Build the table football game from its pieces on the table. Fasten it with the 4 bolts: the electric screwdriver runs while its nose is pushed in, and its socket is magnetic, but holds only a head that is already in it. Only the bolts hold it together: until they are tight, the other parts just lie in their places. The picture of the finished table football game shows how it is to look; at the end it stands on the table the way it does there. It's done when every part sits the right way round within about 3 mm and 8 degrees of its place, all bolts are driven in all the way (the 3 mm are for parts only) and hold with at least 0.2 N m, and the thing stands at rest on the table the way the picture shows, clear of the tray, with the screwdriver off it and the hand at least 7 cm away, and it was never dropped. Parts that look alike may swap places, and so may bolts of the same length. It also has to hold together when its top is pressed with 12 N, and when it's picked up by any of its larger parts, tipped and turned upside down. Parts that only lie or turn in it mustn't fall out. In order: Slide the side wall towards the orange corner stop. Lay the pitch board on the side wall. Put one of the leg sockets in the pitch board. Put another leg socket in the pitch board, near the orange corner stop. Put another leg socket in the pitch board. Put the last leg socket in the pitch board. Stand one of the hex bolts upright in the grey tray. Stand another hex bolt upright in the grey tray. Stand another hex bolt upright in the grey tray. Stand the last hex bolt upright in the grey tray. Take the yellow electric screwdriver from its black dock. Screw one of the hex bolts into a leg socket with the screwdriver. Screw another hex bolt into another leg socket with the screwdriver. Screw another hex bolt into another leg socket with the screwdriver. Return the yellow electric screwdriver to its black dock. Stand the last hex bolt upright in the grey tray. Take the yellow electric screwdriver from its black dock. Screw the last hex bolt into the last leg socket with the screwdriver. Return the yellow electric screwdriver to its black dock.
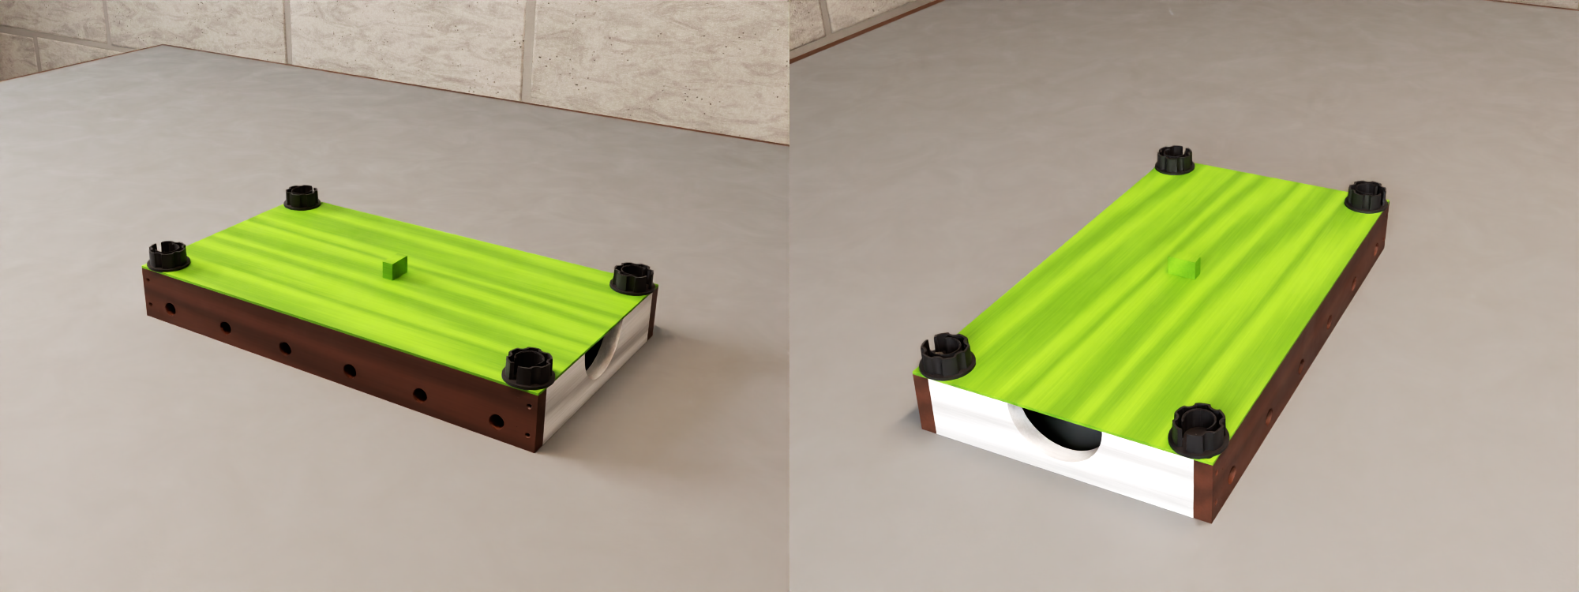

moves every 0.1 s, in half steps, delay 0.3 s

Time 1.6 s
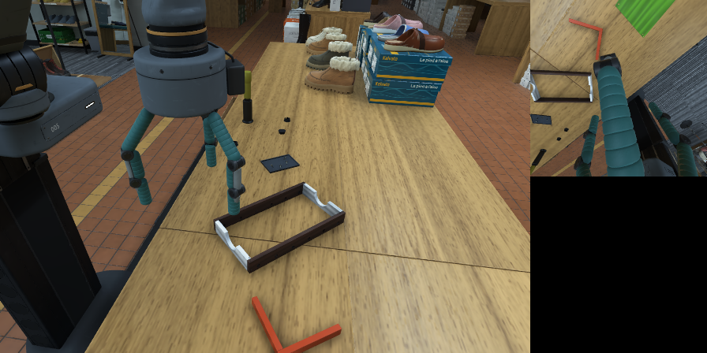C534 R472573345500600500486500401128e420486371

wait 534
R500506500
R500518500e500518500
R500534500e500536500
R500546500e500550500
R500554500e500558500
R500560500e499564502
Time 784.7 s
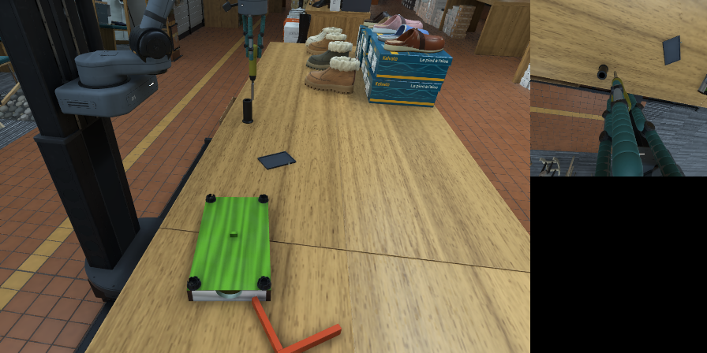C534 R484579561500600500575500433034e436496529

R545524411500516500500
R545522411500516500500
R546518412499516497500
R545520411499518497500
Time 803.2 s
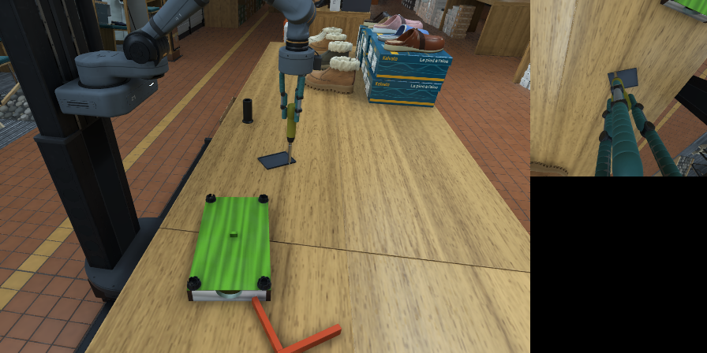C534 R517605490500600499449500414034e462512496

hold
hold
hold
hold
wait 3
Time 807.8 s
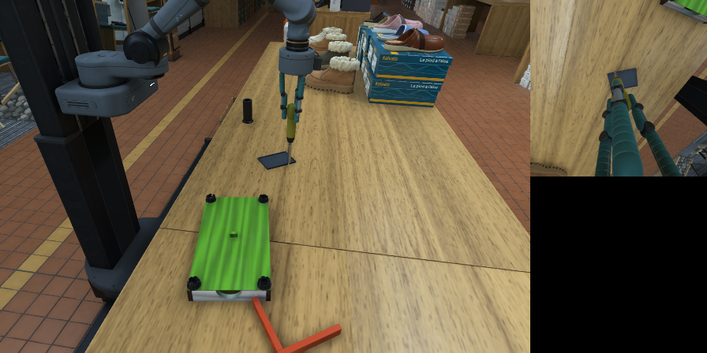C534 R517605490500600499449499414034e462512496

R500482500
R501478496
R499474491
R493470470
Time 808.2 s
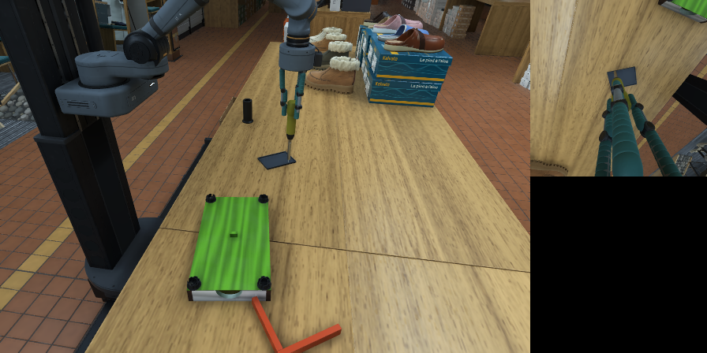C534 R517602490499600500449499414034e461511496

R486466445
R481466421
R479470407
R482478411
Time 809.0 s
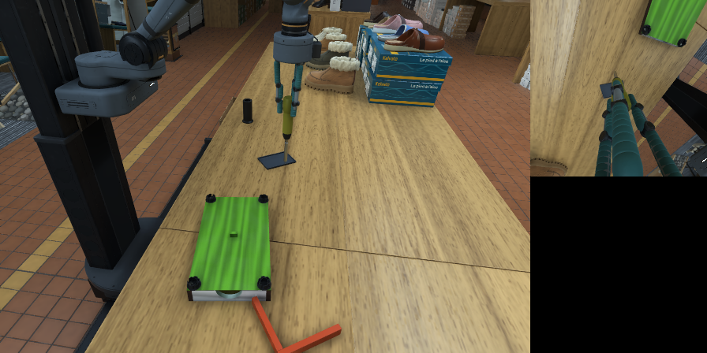C534 R512591467499600500449500414034e456508483

hold
hold
hold
hold
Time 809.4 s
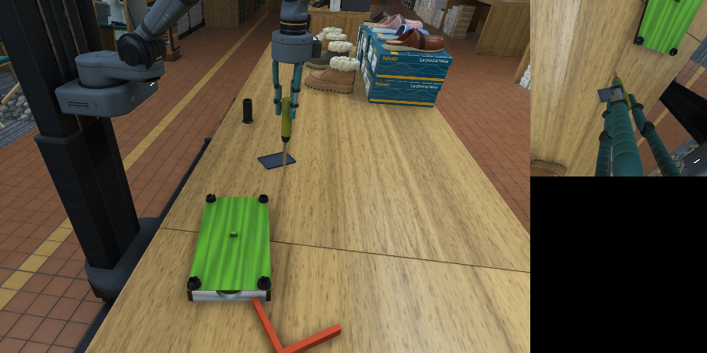C534 R511589460499600500449500414034e456509478

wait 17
B500496500
B501489500
B501479500
B500468500
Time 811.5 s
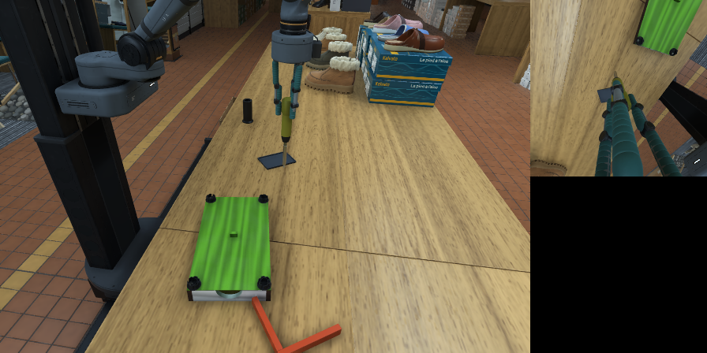C534 R511589460499600500449499414034e456509478

R497498495 B500459500
B500452501
B500446501
B501440500
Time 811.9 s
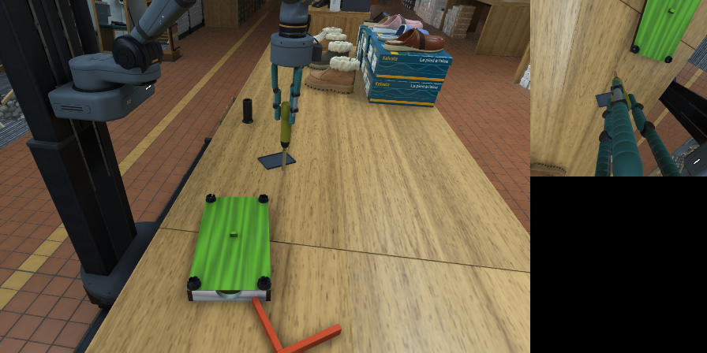C534 R510589450499600499449499414034e455509470

B501435500
B500433501
B500431501
B500431500
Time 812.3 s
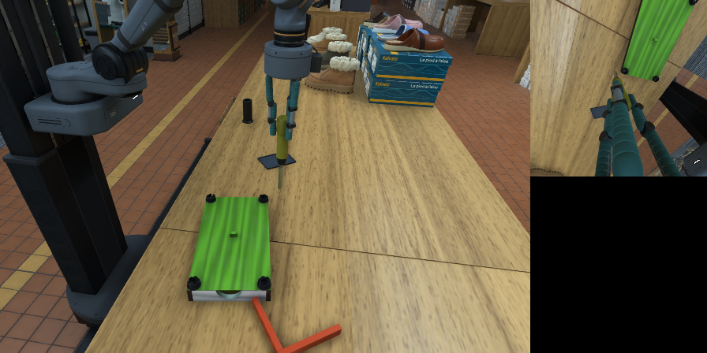C534 R506589426499600499449499414034e452509448

B500432500
B501435501
B501439501
B500445500
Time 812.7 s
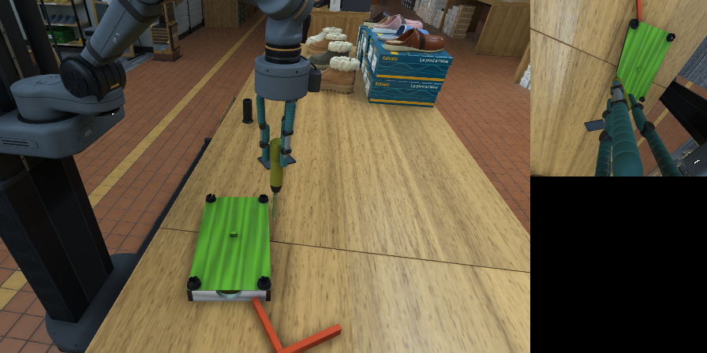C534 R502589397500600500449499414034e447509418

B500451500
B500459500
B500467500
B500477500
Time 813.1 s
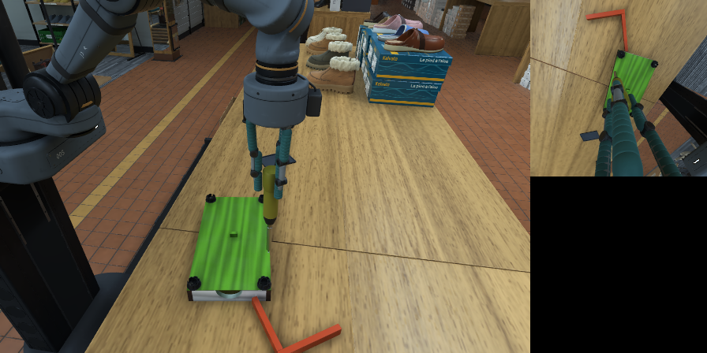C534 R499589371499600500449500414034e444509392

B500486500
hold
hold
hold
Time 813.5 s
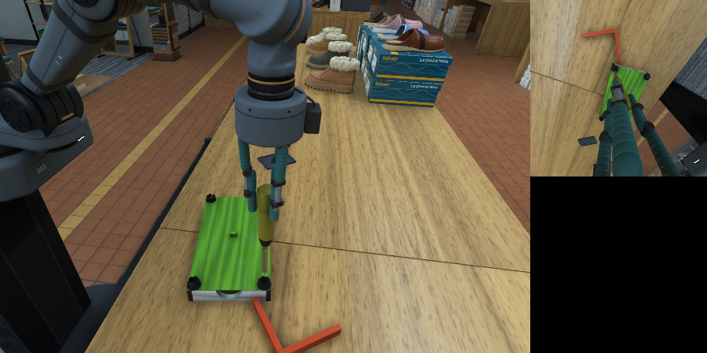C534 R497589358499600500449500414034e442509377

hold
hold
hold
hold
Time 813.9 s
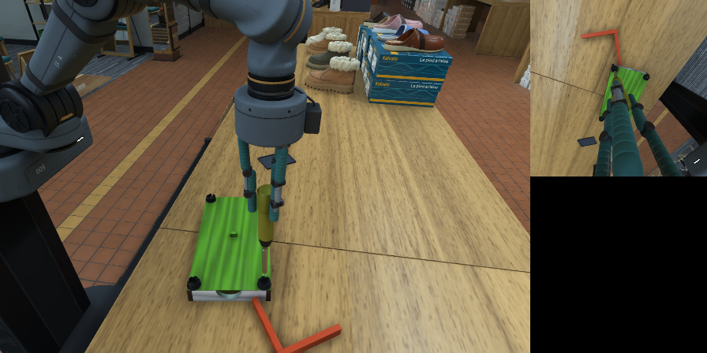C534 R497589359499600499449499414034e442509376

hold
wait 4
R499502497
R499508496
R500512494498500499500
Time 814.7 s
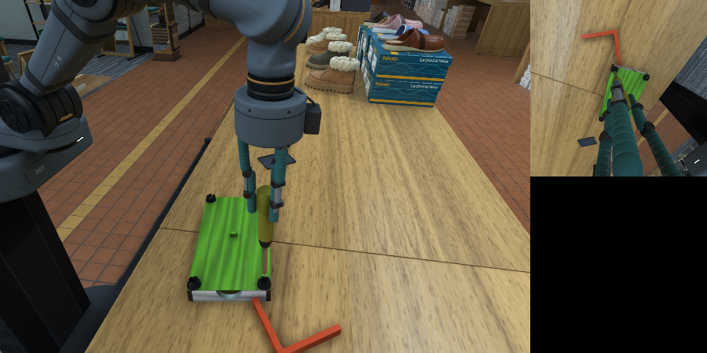C534 R497589358499600500449499414034e442509376

R500512494
R499506497
R499502497
hold
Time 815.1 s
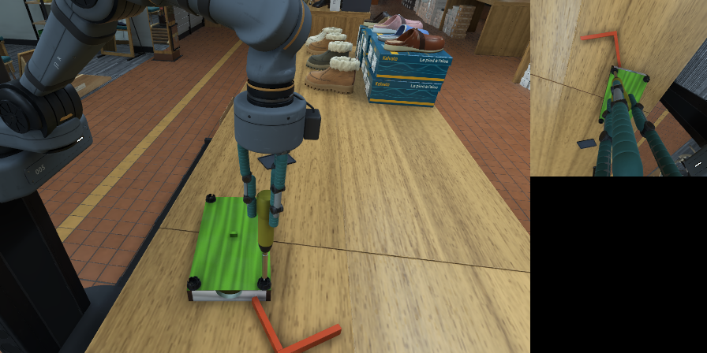C534 R497591357500600499449499414034e442509376

hold
hold
hold
hold
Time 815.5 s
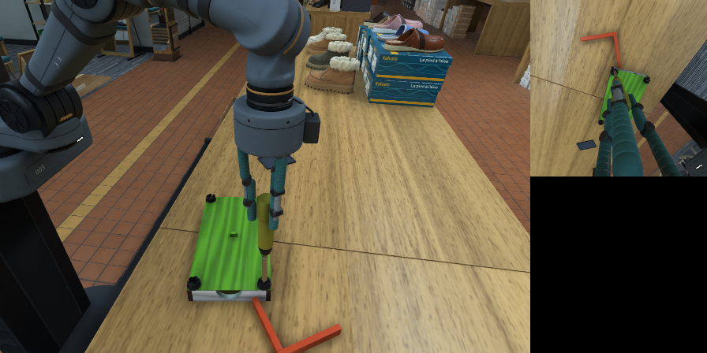C534 R497592357500600499449499414034e442509376

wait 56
R500504500
R500508500
R500512500502500501500
R500508500
R500506500
R500502500
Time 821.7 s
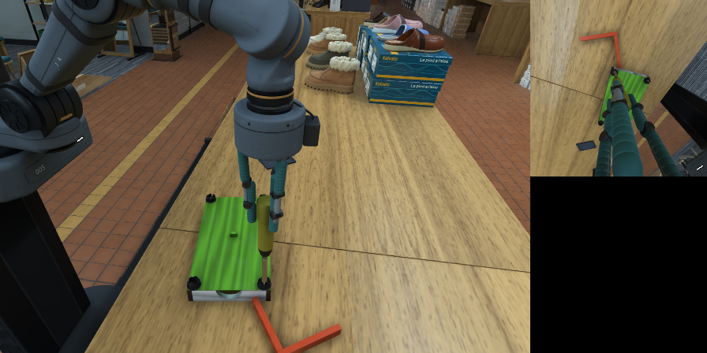C534 R497594357500600499449499414034e442509375

hold
hold
hold
hold
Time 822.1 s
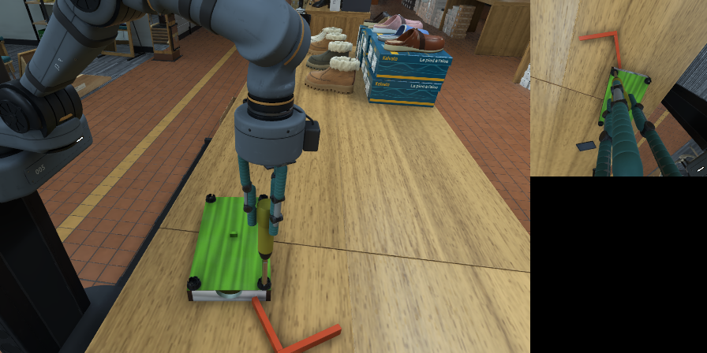C534 R497595357500600499449499414034e443510375

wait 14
R499500502
R499502502
hold
R500500500
hold
R500500500
R500502500
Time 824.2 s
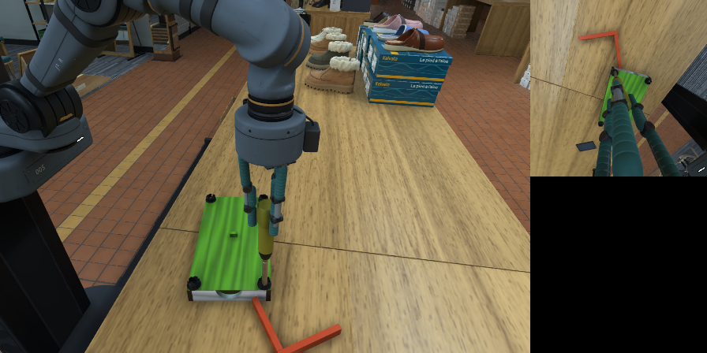C534 R497596357500600499449499414034e443510375

R498504499
hold
hold
R500496500
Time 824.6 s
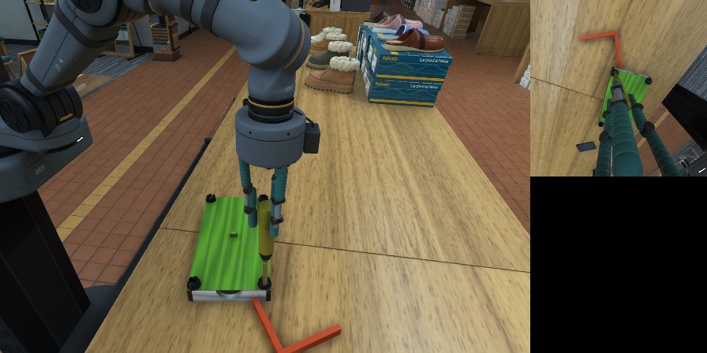C534 R497596357500600499449499414034e443510375

hold
hold
hold
hold
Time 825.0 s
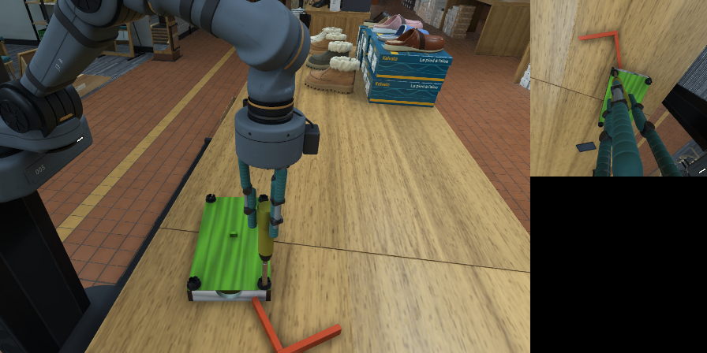C534 R497597357500600499449499414034e443510375

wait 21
R500504500
R498514499
R498516499
hold
hold
hold
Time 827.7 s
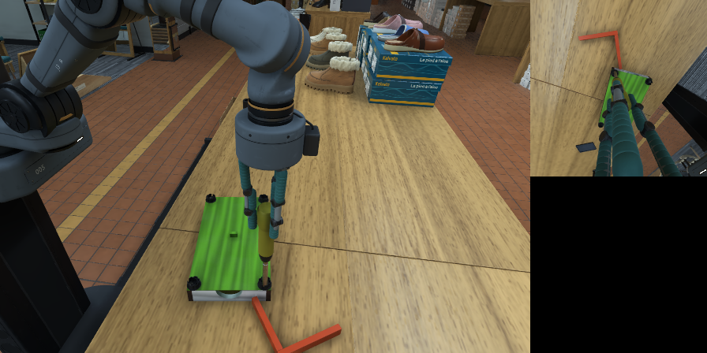C534 R497597357500600500449499414034e443510375

R500506500
hold
R500508500
hold
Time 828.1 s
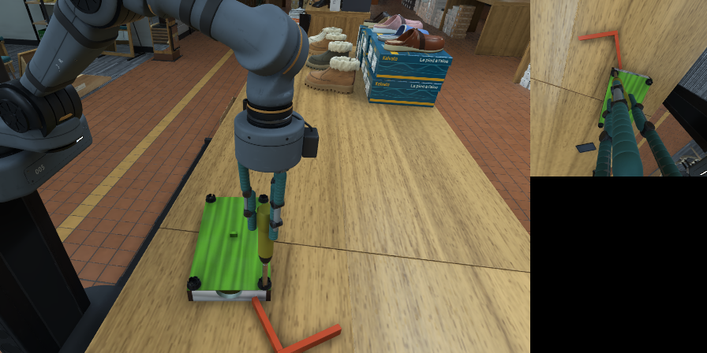C534 R497598357500600500449500414034e443511375

hold
hold
hold
hold
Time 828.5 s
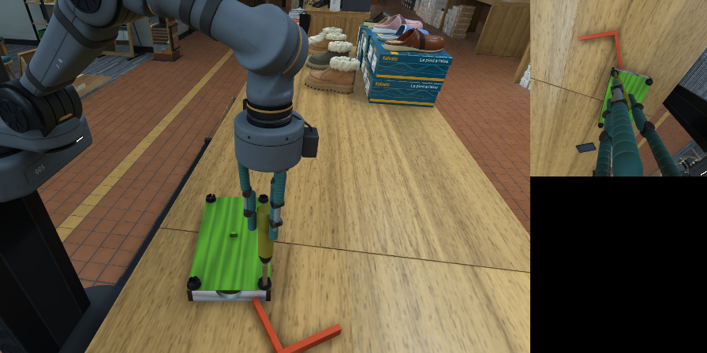C534 R497598357500600500449500414034e443510375

hold
hold
hold
hold
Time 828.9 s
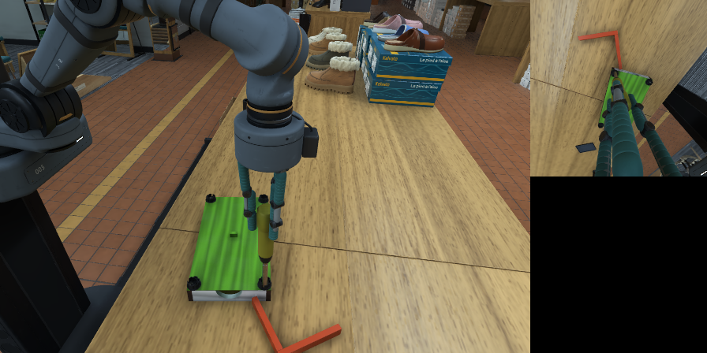C534 R497598357500600500449500414034e443511375

hold
hold
R500508500500502500500
hold
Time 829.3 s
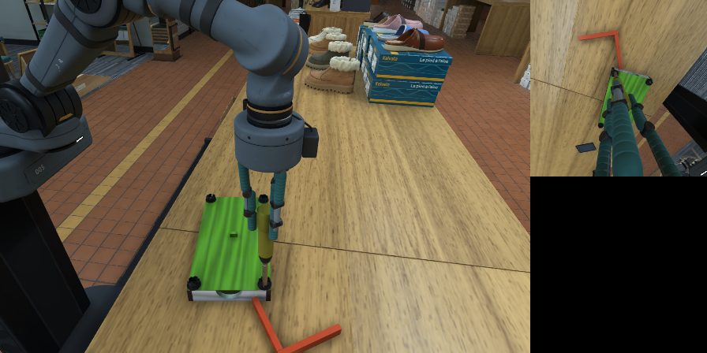C534 R497598357500600500449500414034e443511375

hold
R500506500499502502500
hold
R500508500
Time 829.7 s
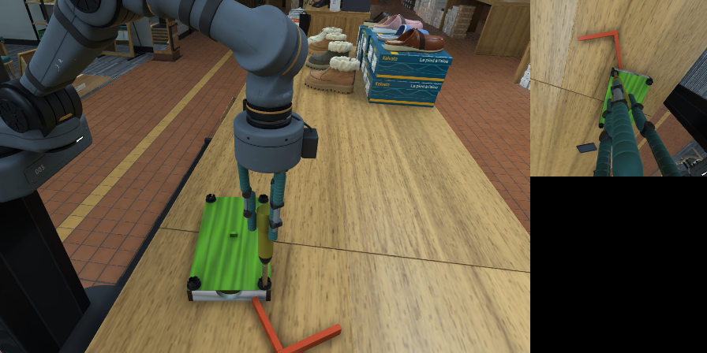C534 R497598357500600500448500414034e443510375

hold
R500506500500502500500
hold
R500508500
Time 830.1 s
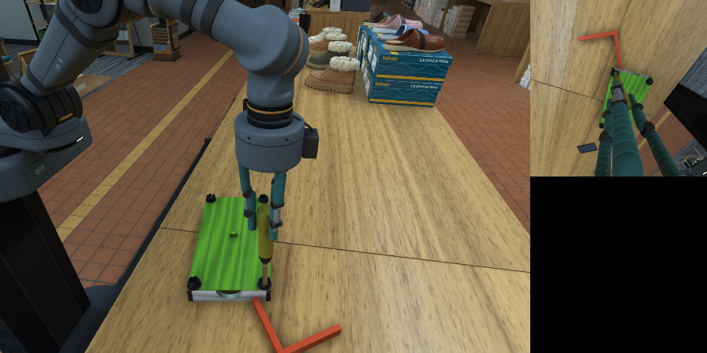C534 R497598357500600499448499415034e443511375

hold
R500506500500502500500
hold
R501508498
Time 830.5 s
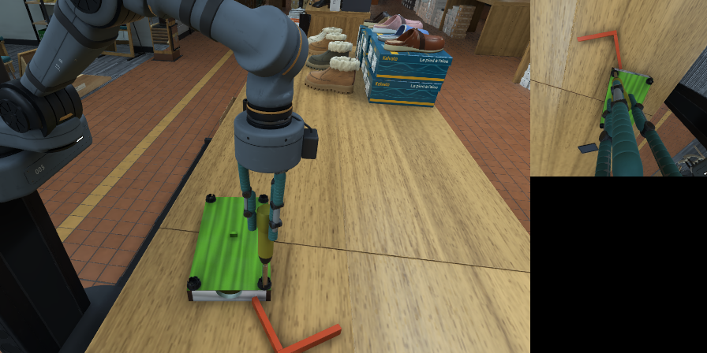C534 R497598357500600499447500415034e443511375

R502500501500500500500
hold
hold
R501502498
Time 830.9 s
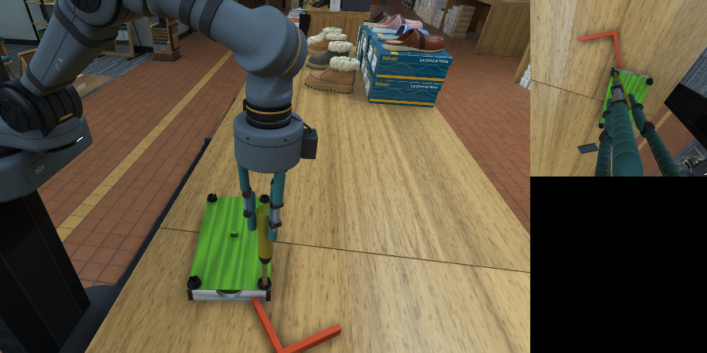C534 R497599357500600499447500415034e443510375

hold
hold
hold
hold
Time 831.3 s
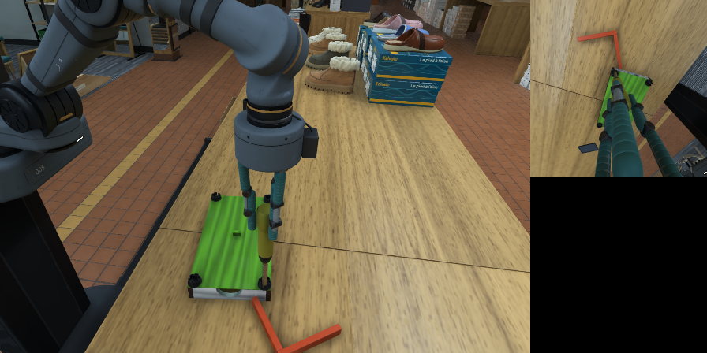C534 R497598357500600499447499415034e443510375

hold
hold
hold
hold
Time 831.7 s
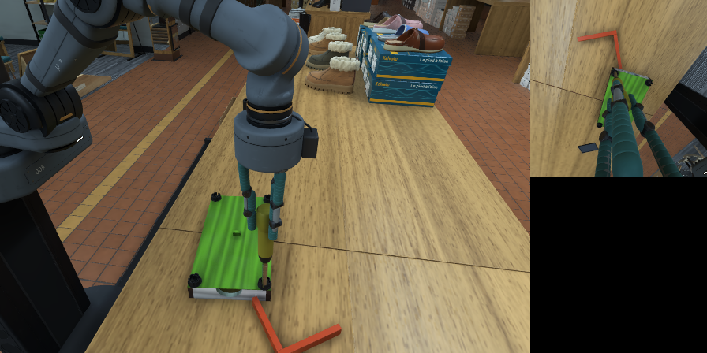C534 R497598357500600500447500415034e443510375

hold
hold
hold
hold
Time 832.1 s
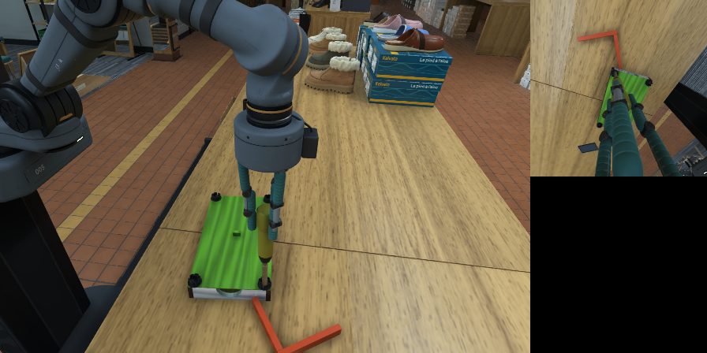C534 R497598357500600500447500415034e443510375

hold
hold
hold
hold
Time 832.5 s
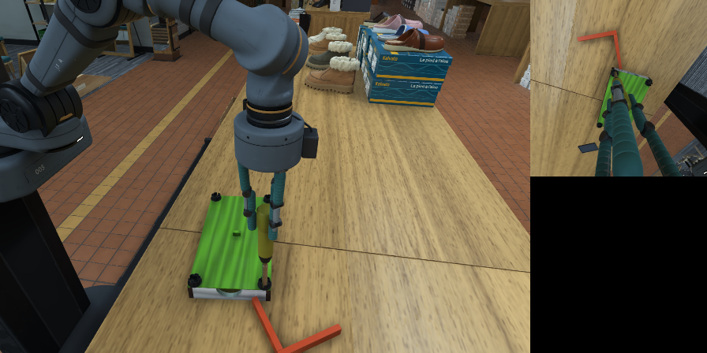C534 R497598357500600500447500415034e443510375

hold
hold
hold
hold
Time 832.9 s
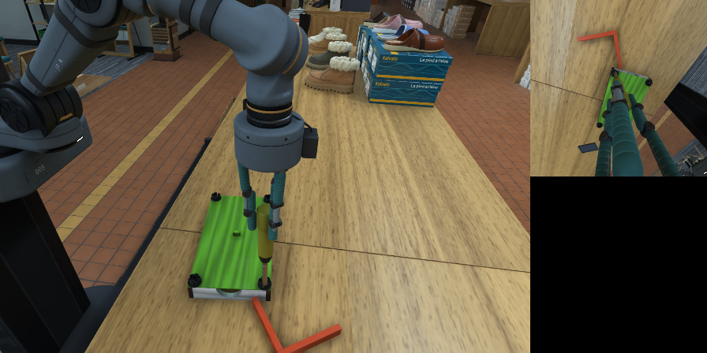C534 R497598357500600500447500415034e443510375

hold
hold
hold
hold
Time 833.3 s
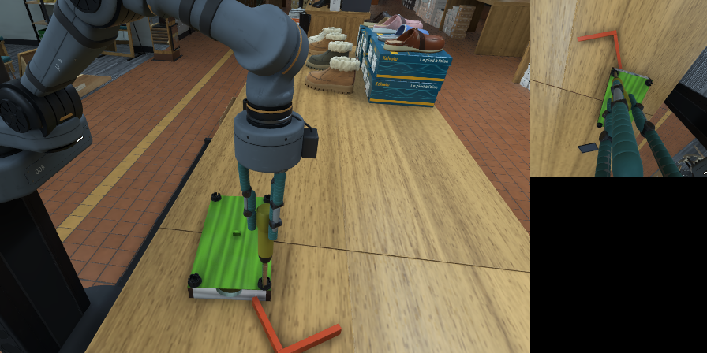C534 R497598357500600500447500415034e443510375

hold
hold
hold
hold
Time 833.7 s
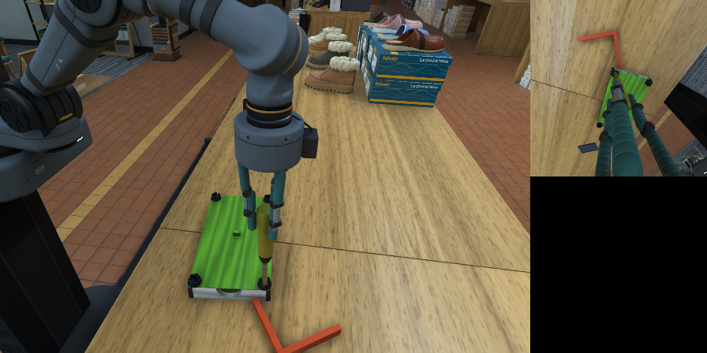C534 R497598357500600500447500415034e443510375

hold
hold
hold
hold
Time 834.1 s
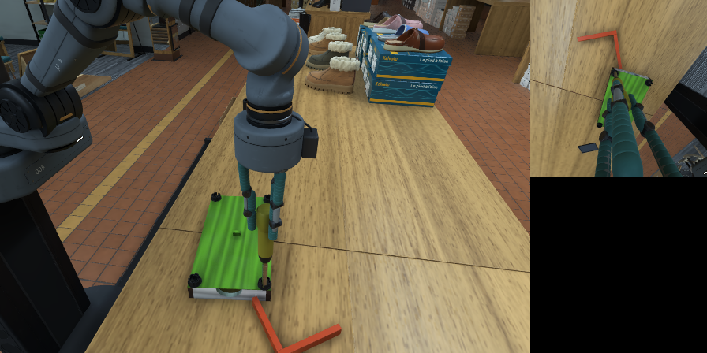C534 R497598357500600500447500415034e443510375

hold
hold
hold
hold
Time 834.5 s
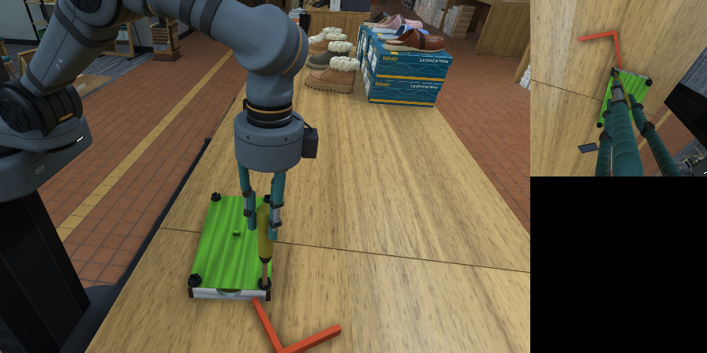C534 R497598357500600500447500415034e443510375

hold
hold
hold
hold
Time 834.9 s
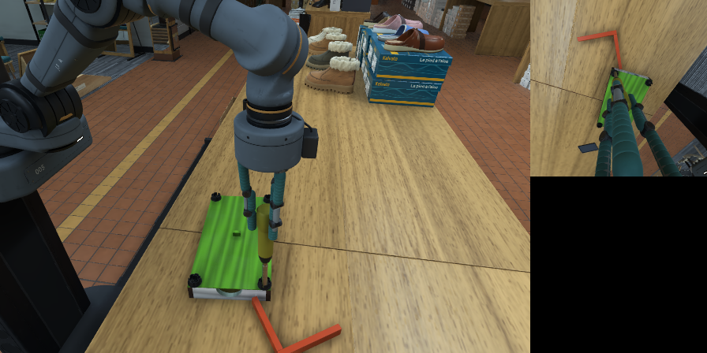C534 R497598357500600500447500415034e443510375

hold
R500504500
R500504500500502500500
R500506500
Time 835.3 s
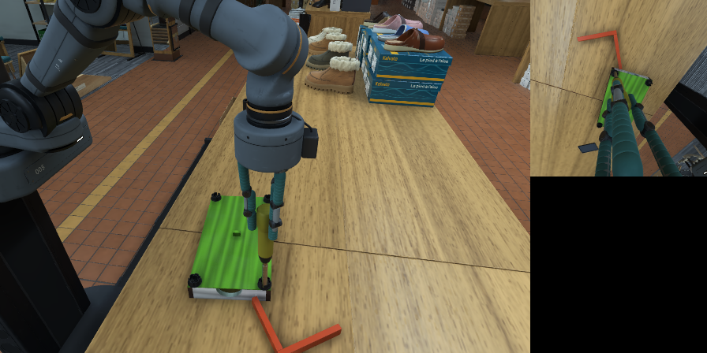C534 R497598357500600500447500415034e443510375

hold
hold
R502506501500502500500
hold
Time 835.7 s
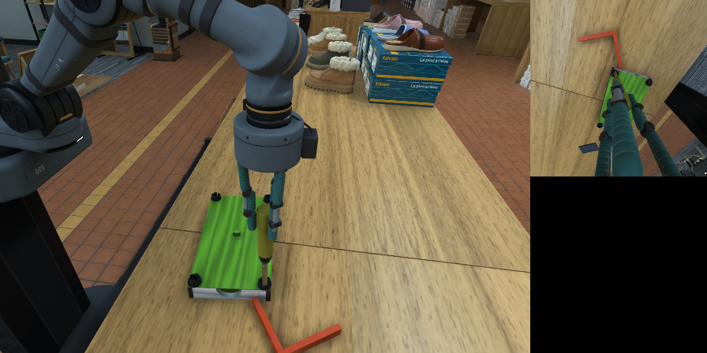C534 R497598357500600500446500416034e443510375

hold
R500506500
R501508498500504500500
R502498501500498500500
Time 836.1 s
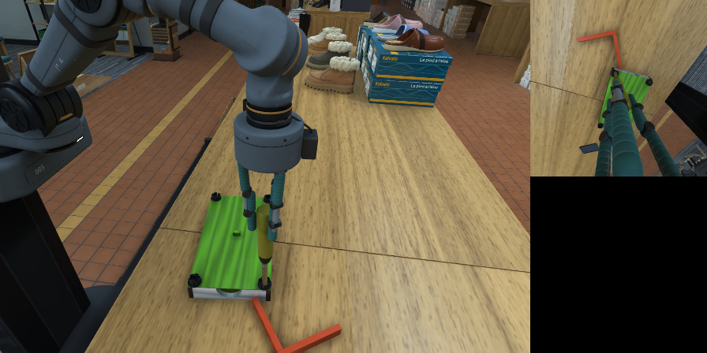C534 R497598357500600499446500416034e443510375

R502498501
hold
hold
hold
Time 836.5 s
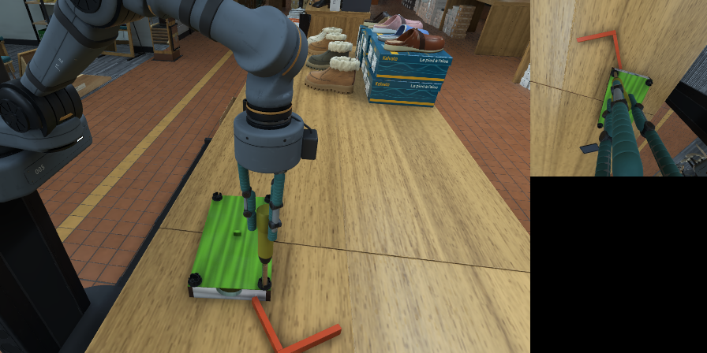C534 R497598357500600499446500416034e443510375

hold
hold
hold
hold
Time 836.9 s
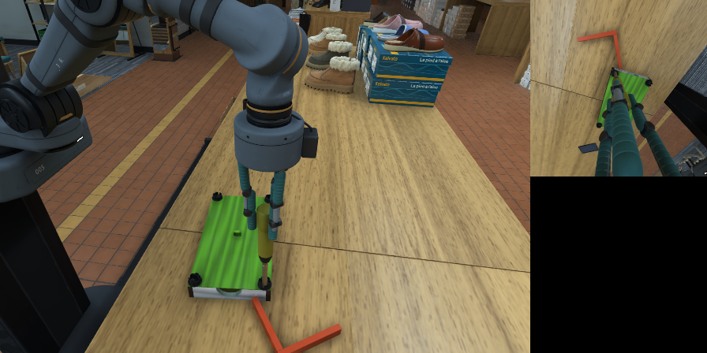C534 R497598357500600499447499415034e443510375

hold
hold
hold
hold
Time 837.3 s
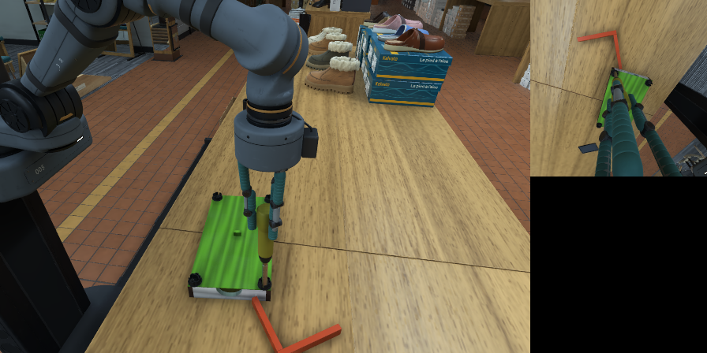C534 R497598357500600499447499415034e443510375

hold
hold
hold
hold
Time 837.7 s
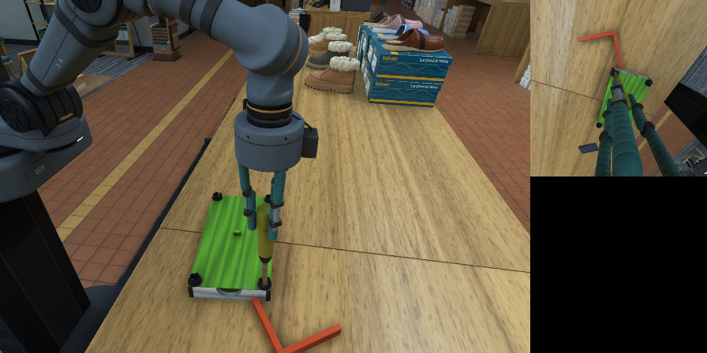C534 R497598357500600499447499415034e443510375

hold
hold
hold
hold
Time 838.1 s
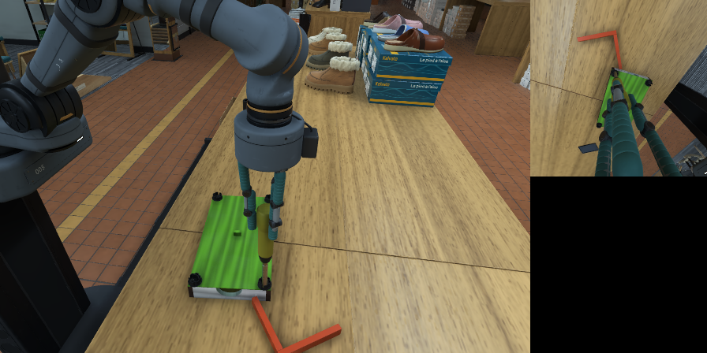C534 R497598357500600499447499415034e443510375

hold
hold
hold
hold
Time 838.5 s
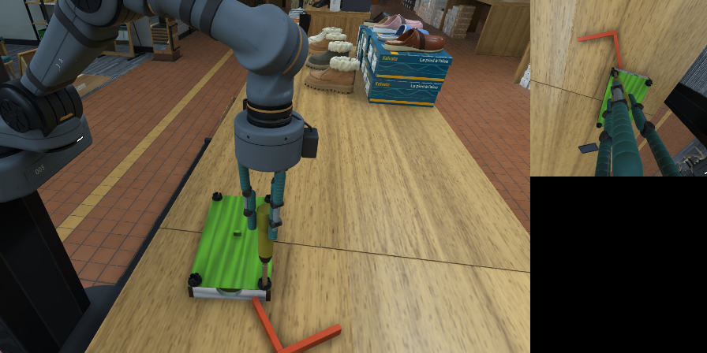C534 R497598357500600499447499415034e443510375

hold
hold
hold
hold
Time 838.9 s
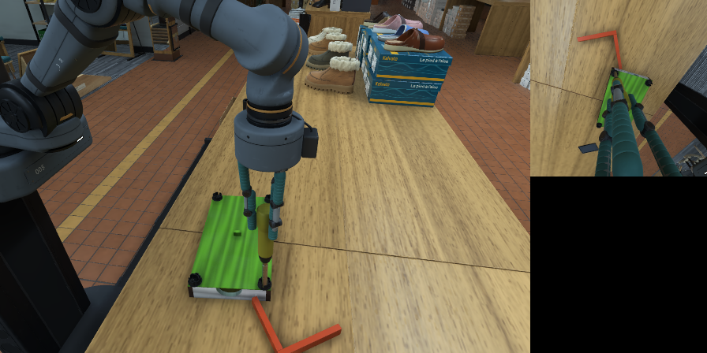C534 R497598357500600499447499415034e443510375

hold
hold
hold
hold
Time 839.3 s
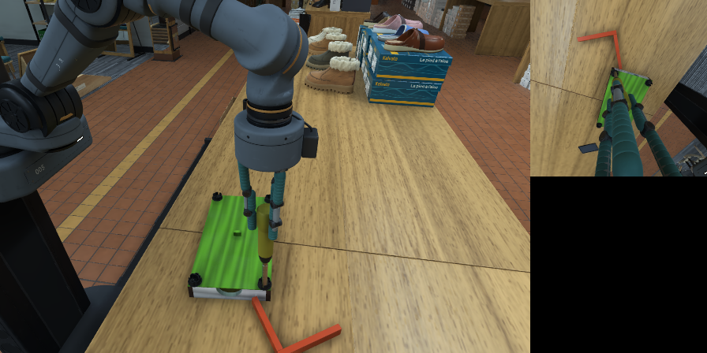C534 R497598357500600499447499415034e443510375

hold
hold
hold
hold
